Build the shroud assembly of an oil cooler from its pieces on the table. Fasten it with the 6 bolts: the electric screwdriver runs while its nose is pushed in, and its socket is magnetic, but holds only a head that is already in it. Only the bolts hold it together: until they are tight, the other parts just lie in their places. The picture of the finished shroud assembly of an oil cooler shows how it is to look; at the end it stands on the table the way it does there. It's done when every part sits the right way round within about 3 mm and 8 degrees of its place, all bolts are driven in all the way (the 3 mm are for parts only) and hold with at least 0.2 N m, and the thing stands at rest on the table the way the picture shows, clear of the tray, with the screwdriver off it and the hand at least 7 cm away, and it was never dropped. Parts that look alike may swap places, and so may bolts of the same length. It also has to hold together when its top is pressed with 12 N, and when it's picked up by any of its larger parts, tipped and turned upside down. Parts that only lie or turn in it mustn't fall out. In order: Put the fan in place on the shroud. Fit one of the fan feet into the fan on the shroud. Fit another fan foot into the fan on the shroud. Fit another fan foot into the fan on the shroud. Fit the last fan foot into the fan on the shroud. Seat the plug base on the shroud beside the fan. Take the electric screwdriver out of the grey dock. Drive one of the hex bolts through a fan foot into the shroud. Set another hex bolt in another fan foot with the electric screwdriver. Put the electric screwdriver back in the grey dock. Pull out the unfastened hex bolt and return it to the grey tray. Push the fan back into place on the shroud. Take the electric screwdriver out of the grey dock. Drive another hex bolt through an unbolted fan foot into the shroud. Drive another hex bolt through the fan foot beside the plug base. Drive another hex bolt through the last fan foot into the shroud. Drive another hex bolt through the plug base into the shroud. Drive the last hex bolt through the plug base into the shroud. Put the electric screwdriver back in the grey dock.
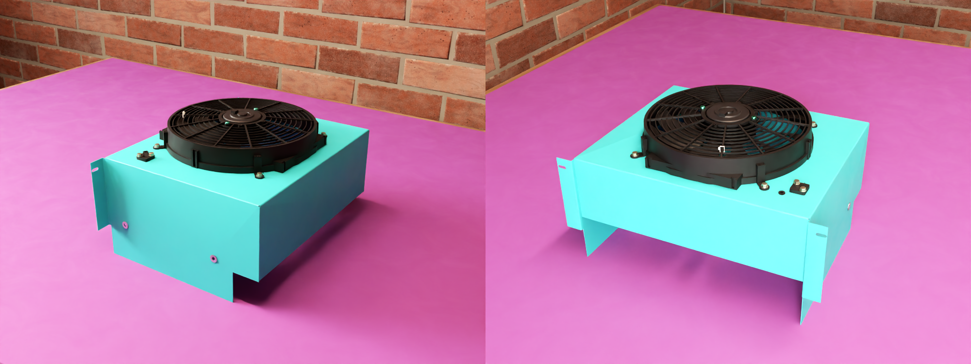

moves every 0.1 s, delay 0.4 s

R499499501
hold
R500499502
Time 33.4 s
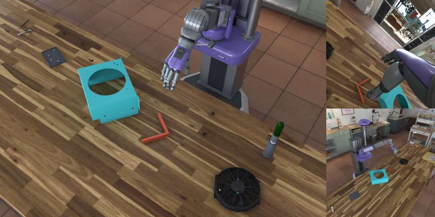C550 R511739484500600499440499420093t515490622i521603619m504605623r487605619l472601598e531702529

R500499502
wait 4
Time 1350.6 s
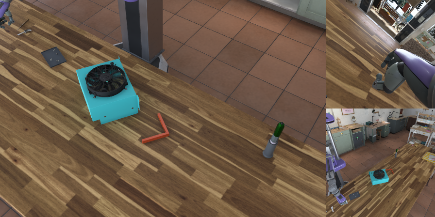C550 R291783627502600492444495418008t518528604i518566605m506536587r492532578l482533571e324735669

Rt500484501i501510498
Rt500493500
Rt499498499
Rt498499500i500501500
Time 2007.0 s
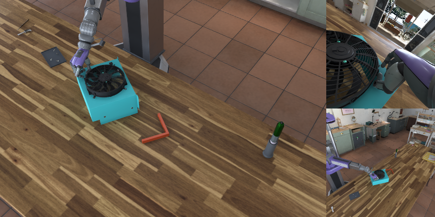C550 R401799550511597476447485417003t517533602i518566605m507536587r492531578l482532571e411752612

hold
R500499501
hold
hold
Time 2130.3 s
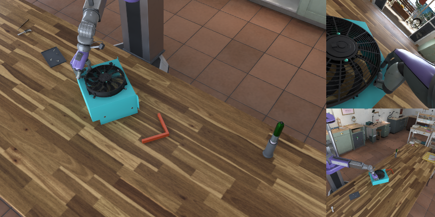C550 R402801553511599505445510417002t518532604i518563604m507536586r492532579l482532571e412747600

hold
Rt500503500i500498500
Rt500502499i500499500r500500499
Rt500504498i500496498m500499498r500499497l501500498
Rt500506497i501494497m500498496r500499496l502499496
Rm500498496r500499496
Rt501505498i501496498m500498496r500499496l502499496
R500499501t500497502i500503502m500501503r500501503l500501502
Rt499495503i499503503m500501503r499501503l499502504
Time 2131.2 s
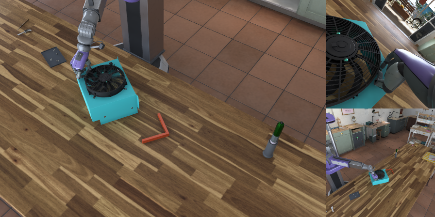C550 R402801553511599505445510417000t518537602i519559603m507535585r492531576l482532568e412747600

Rt499495503i499504503
Ri499501501m499501502
Rt500499500l500500502
Rt500500499i500499499m500502501
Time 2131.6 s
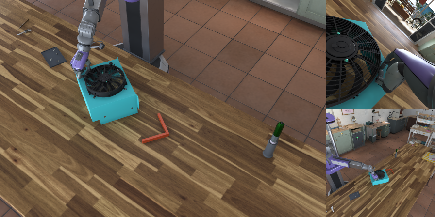C550 R402801553511599505445510417000t518537603i519560604m507534585r492531577l482532568e412747600

Rm500501501
Rt500501500
Rt500502500i500498499
Rt500501500l501500500
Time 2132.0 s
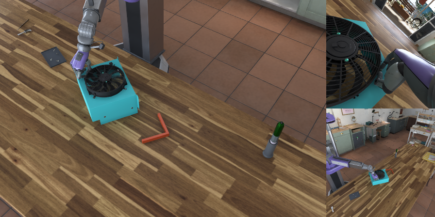C550 R402801553511599505445510417000t517535604i518561605m506536586r491532578l482532570e412747600

Rt501503498i501496498m500499498r501499497l501500498
Rt501506497i501494497m500498496r501499496l502499496
Rm500498496r500499496
Rt500504499i501495498m500498496r500499496l502499496
Rm500498496r500499496l501499496
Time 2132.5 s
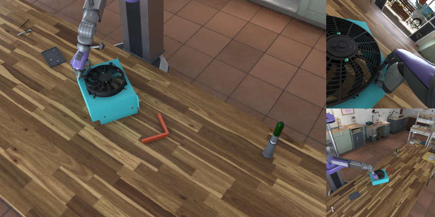C550 R402801553511599505445510417000t518536604i519559604m506536587r491532578l482532570e412747600

Rt500501500i500499500m500499496r500499496l501499496
Rm500499496r500499496l501500497
Rt500500501i500500501m500499496r500499496
Rt500499501i500501501m500500498l500501500
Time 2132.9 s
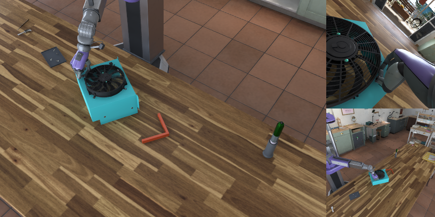C550 R402801552511599505445510417000t518541602i520556602m506533582r492530574l483531565e412746600

Rm500501500r500500499l500501502
Rt500499500m500502502r500501501l500501504
Ri500501501m500502504r500501502l500501504
Ri500500501m500501504r500501503l500501504
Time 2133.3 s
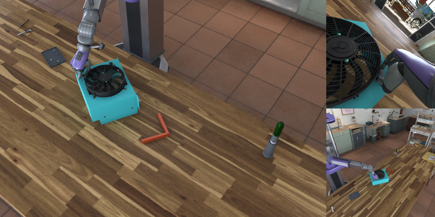C550 R402801552511599505445510417000t518540602i520556602m506532577r492529570l484530561e412746600

Rt500502499i500497499m500500502r499500500
Rt500503499i500496498m500499498r500500497l501500500
Rt500504498i501495497m500499496r500499496l501499497
Rt500504499m500499496r500499496l501499496
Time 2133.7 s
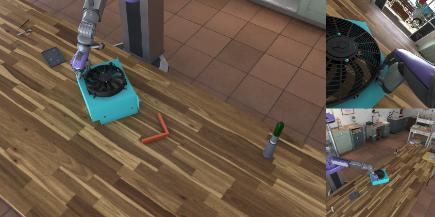C550 R402801553511599505445510417000t518539603i520557603m506534579r492530572l483531564e412747600

Ri500497499m500499496r500499496
Rt500502499i500499500
Rt500502499m500500499r500500498l500500501
Rm500501501
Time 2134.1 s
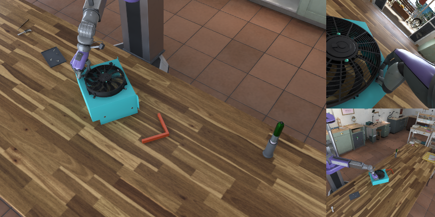C550 R402801552511599505445510417000t518540602i520555602m507533578r492530571l483531563e412746600

hold
hold
Rm500500501
Rr500501500
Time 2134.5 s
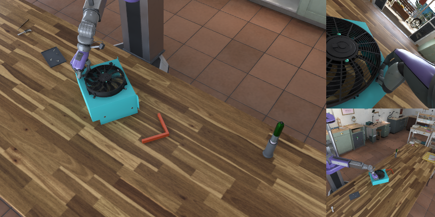C550 R402801552511599505445510417000t518541602i520555602m507533575r492529569l483530561e412746600

hold
hold
Ri500498500l501501501
hold
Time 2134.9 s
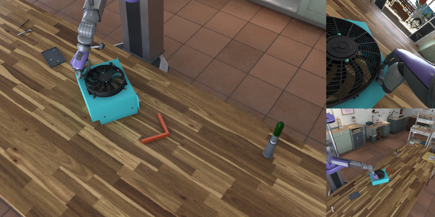C550 R402801552511599505445510417000t518541602i520556602m507533576r492529569l483530561e412746600

hold
hold
hold
hold
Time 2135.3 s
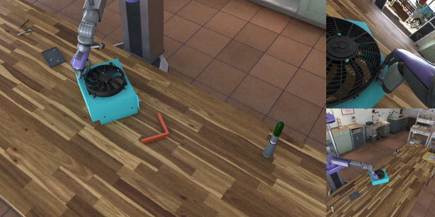C550 R402801552511599505445510417000t518541602i520556602m507533577r492530569l483531562e412746600

hold
hold
hold
hold
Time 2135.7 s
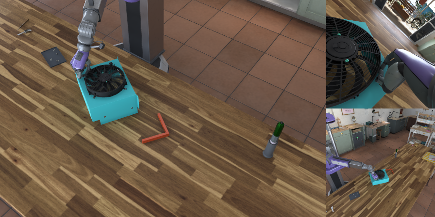C550 R402801552511599505445510417000t518541602i520556602m507533577r492530570l483531562e412746600

hold
hold
hold
hold
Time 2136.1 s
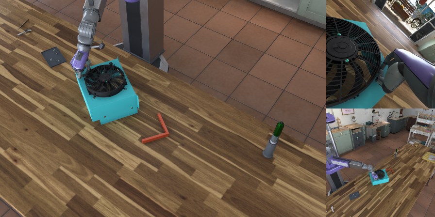C550 R402801552511599505445510417000t518541602i520556602m507533577r492530570l483531562e412746600

Rt500503499
hold
hold
hold
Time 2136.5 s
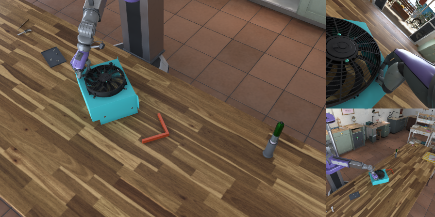C550 R402801552511599505445510417000t518541602i520556602m507533577r492530570l483531562e412746600

hold
hold
hold
hold
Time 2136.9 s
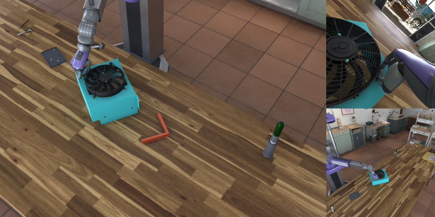C550 R402801552511599505445510417000t518541602i520556602m507533577r492530570l483531562e412746600

hold
hold
hold
Ri500499500
